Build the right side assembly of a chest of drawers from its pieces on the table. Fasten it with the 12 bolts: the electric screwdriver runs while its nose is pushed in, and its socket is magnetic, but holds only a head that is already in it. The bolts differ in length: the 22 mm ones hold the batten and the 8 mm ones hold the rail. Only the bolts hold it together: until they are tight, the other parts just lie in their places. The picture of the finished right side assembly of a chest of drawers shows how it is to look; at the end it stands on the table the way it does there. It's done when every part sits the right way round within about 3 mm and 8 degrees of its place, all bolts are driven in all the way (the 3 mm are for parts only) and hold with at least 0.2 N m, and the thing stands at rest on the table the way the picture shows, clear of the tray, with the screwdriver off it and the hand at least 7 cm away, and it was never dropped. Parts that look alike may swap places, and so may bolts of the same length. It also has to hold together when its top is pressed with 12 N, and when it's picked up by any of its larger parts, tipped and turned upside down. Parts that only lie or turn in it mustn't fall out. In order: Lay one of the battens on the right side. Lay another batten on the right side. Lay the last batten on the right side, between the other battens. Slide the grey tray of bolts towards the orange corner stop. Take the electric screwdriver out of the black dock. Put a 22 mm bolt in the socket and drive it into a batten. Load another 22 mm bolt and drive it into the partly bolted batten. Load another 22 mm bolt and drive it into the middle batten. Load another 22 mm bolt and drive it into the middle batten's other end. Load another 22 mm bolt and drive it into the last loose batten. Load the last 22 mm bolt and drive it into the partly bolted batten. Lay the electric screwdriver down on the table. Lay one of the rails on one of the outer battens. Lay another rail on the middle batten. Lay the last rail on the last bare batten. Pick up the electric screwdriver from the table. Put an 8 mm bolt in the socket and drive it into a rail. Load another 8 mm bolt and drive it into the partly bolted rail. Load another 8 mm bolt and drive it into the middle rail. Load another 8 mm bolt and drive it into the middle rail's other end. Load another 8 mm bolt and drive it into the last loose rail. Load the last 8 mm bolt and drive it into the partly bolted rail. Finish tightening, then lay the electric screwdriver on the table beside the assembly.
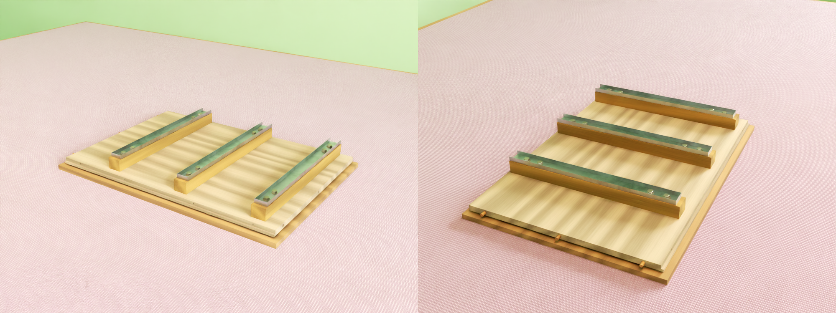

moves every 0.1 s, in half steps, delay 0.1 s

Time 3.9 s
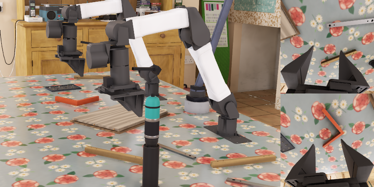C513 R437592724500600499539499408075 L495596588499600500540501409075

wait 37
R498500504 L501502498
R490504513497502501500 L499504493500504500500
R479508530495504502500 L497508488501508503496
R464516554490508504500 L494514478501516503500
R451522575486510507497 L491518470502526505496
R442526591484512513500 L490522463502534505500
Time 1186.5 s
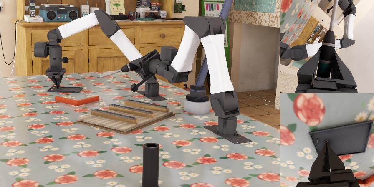C513 R405620779501600499600499498002 L495574724447483583470412462034

hold
R498502504502500501509
hold
R498500504502500501492
R497492501
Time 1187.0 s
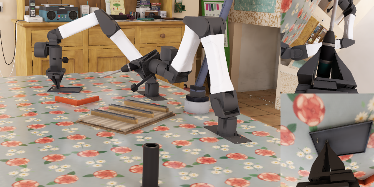C513 R405620779501600499600499498002 L495574724447483583470412462034

R499482497
R499470491500502500500
R505460487500508500500
R519456476498518499500
R531458463496528498500
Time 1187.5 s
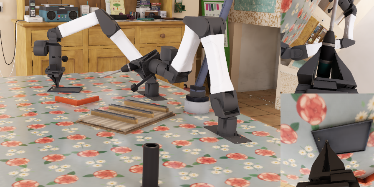C513 R404617778500600499600500498001 L495574724447483583470412462034

R542464453496540498500
R548470444496550500500
R552474439495558502500
R551474437494562504500
R547476435492564503500
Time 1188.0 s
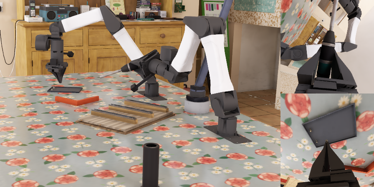C513 R409611770500600498598500481001 L495574724447483583470412462034

R543480434492564503500
R542480433492564503500
R543478434492566503500
R545480434490566502500
R547484435490566502500
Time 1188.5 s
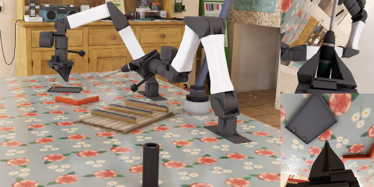C513 R418607758498600496587500450001 L495574724447483583470412462034

R550488434490564502500
R550488432488564502500
R550488432488564502500
R550486432489564500500
R553486431487564499500
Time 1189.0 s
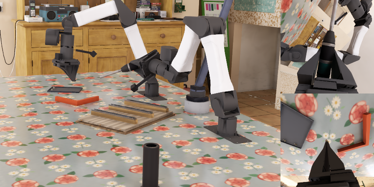C513 R428604747495600493565497424001 L495574724447483583470412462034

R552486433487566499500
R552488433488566497500
R550488434488566497500
R548490433486564496500
R548488433486564496500
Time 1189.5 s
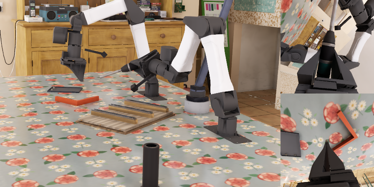C513 R438602736494599489537492407001 L495574724447483583470412462034

R548488433486562496500
R544486436487560495500
R542484446487554495500
R539480460490546493500
R532480475
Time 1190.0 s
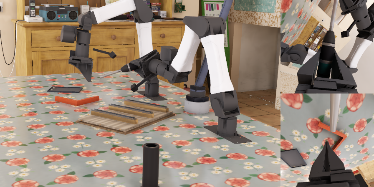C513 R447600725492599486506486401001 L495574724447483583470412462034

R525480487495522496500
R519486495
hold
hold
hold
